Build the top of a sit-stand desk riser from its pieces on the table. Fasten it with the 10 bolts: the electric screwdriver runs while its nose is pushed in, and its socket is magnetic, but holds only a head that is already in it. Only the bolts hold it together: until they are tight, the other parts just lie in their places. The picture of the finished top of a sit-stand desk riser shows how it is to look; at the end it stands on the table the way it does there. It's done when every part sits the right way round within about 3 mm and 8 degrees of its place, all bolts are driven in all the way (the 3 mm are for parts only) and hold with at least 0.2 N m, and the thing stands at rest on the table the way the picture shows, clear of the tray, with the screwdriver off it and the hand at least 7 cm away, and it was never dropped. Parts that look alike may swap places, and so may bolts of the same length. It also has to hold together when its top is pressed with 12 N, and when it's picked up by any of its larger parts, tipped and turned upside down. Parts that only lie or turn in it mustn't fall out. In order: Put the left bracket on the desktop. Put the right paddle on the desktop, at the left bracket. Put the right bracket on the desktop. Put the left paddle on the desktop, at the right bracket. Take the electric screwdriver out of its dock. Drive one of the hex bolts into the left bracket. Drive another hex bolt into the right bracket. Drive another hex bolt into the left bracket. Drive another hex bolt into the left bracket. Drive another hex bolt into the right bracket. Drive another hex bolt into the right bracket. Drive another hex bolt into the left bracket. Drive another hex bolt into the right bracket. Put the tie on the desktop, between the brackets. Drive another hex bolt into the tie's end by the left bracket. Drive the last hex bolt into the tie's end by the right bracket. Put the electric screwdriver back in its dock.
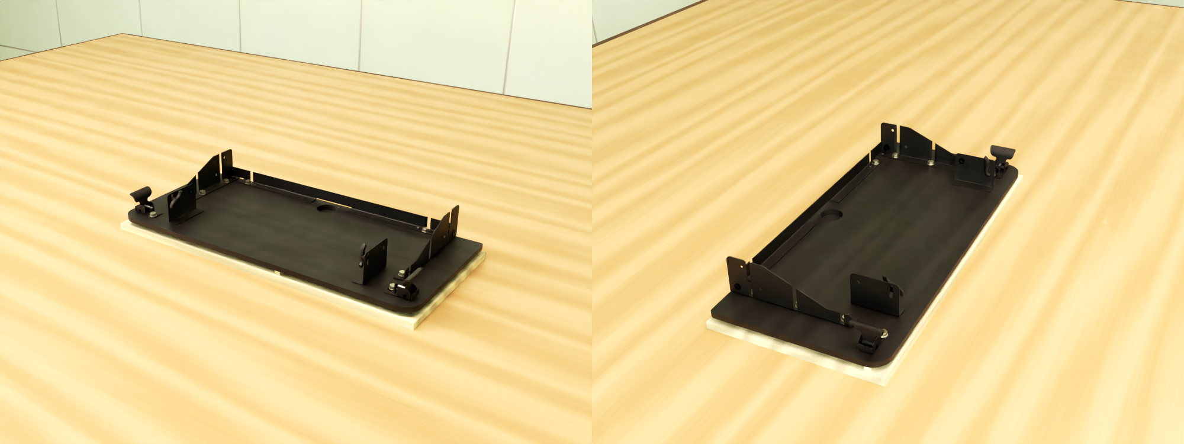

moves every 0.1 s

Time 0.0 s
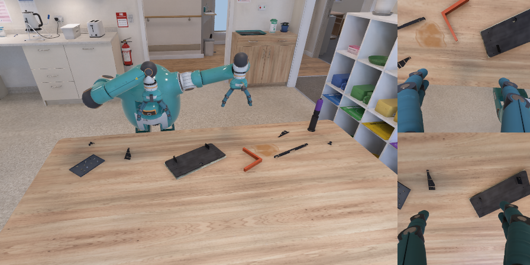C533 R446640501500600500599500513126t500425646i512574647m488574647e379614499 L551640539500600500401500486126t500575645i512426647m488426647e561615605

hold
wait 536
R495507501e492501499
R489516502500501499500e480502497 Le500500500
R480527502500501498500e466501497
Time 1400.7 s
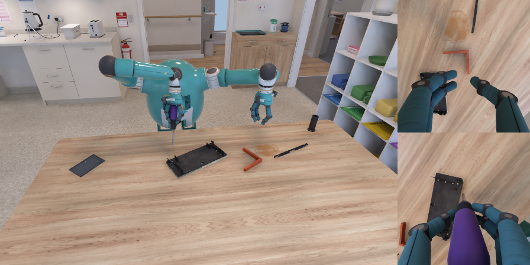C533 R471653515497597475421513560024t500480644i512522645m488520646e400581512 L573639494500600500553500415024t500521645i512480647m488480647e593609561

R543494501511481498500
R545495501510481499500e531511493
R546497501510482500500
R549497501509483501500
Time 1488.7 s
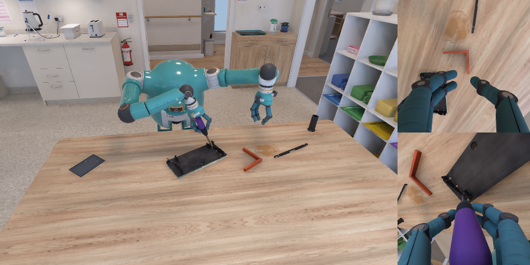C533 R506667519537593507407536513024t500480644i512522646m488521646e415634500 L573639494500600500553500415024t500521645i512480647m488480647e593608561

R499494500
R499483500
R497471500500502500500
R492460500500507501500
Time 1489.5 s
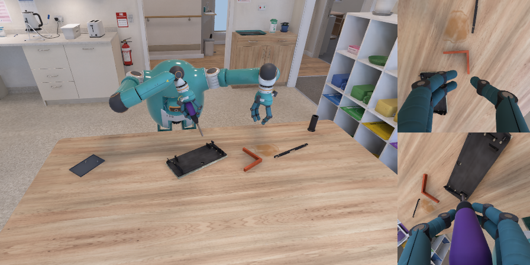C533 R492646518534594496414532540024t500480644i512522646m488520646e408620500 L573639494500600500553500415024t500521645i512480647m488480647e593608561

R457492495501527504500
R459494495502528505500
R460495493502530505500
R461496492503532505500e471485507
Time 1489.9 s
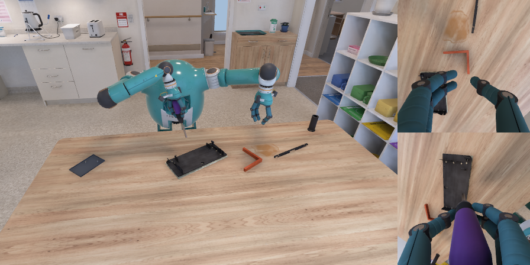C533 R474644515524596486438526574024t500480644i512522646m488520646e395615501 L573639494500600500553500415024t500521645i512480647m488480647e593608561

R461496490504533504500e467477511 Le500502499
R461496488504534504500e466476512
R461499486505535504500
R462494484504535503500
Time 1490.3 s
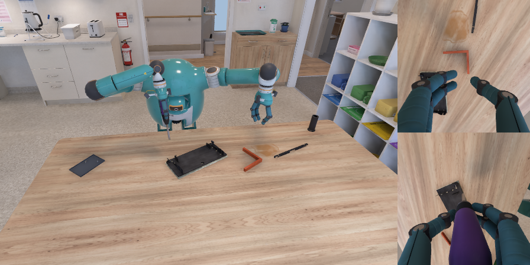C533 R456643509511598484482518597024t500480644i512522646m488520646e381607506 L573639494500600500553500415024t500521645i512480647m488480647e593609561

R460497483505535502500
R458497481505536501500
R457496480505536501500
R456496480506535500500e467496521
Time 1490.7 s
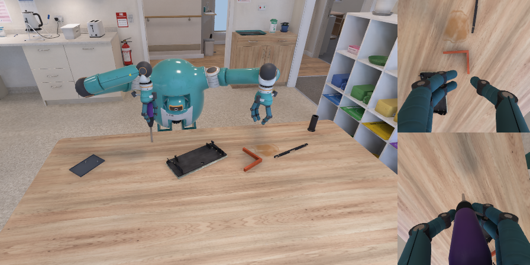C533 R438642501502599488534511594024t500480644i512522646m488520646e368606512 L573639494500600500553500415024t500521645i512480647m488480647e593609561

R454496479505534499500m500479491 Le500500500
R452495479504533499500e468499524
R452494479504531498500
R451501481505529498500t500526487
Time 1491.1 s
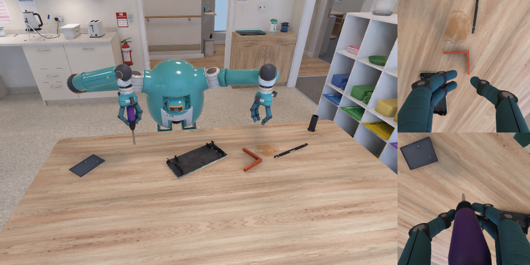C533 R417641492501600496574503567024t500480644i512522646m488520646e354606522 L573639494500600500553500415024t500521645i512480647m488480647e593610560

R452495481502528498500
R451497483502526498500
R450498484502524498500
R450498484502522498500
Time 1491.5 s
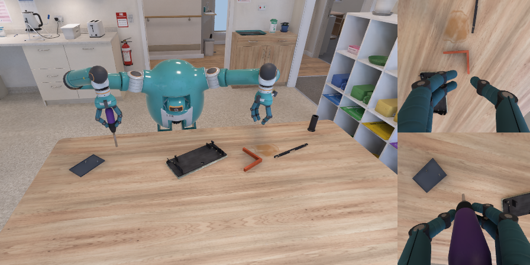C533 R396640485503600499594498535024t500480644i512522646m488520646e344606533 L573639494500600500553500415024t500521645i512480647m488480647e593610560

R454498485501519498500
R461498488501515499500
R470498492501510499500
R479498494500506499500
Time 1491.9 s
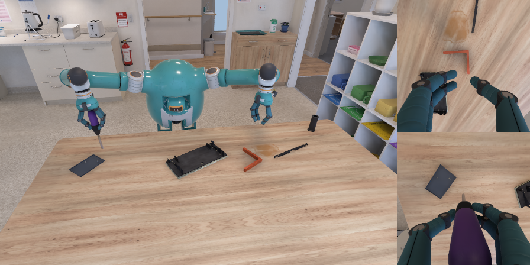C533 R380640480506600500599494515024t500480644i512522646m488520646e339605539 L573639494500600500553500415024t500521645i512480647m488480647e593610560

R487498496499503500500
R495498499
R499499500500501500500
hold
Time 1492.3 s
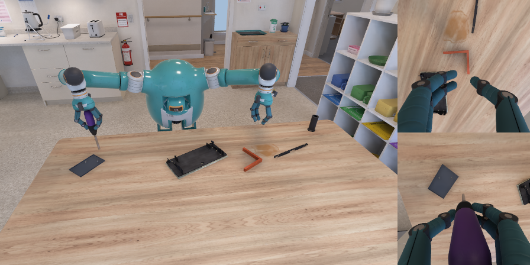C533 R378639479506600499599494513024t500480644i512522646m488520646e339605541 L573639494500600500553500415024t500521645i512480647m488480647e593610560

R500499500
hold
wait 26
L502501501e501496504
L510507504
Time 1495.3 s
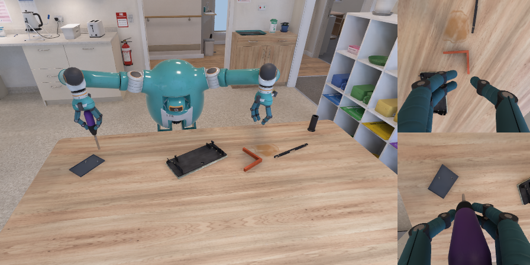C533 R378639479506600499599494513024t500480644i512522646m488520646e339605541 L573639494500600500553500415024t500521645i512480647m488480647e593609561

L520514508t500499500i500501500m500501500e507496518
Re501498501 L529521512t500496499i500503499m500504499
L535524514500501500500t500492497i500506498m500506498
L537525515t500489496i500509497m500509497
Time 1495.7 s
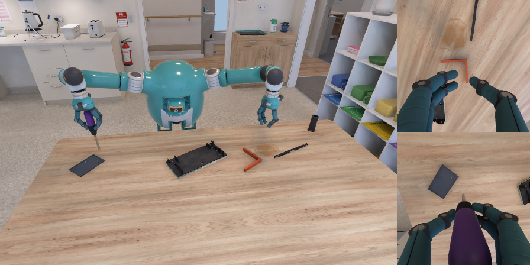C533 R378639479506600499599494513024t500480644i512522646m488520646e339605541 L585647499500600500552500415018t500518644i512482646m488483646e597609570

Rm500480492 L537527515500501500500t500494498i500505499m500505499
L536526515t500505503i500497502m500497502
L537527515500501500500t500507503i500495502m500495502
L537527515500502500500
